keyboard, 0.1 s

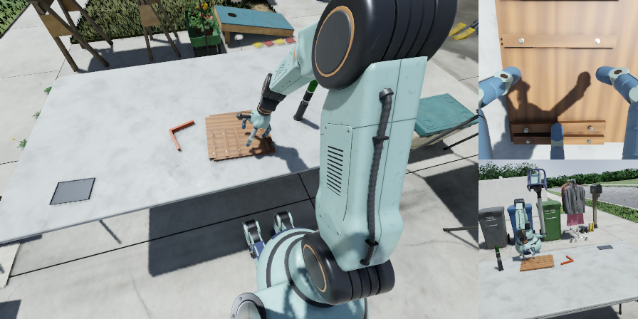R 59 599 448, -24 97 -4, 33 12 94, 100, tips 0 -58 146, 50 29 147, -52 28 146. Base. Head -14 62. Camera 650, 0 88 47, 100 0 0

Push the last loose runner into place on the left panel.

> d2 r2 s4 middle 1 1 0
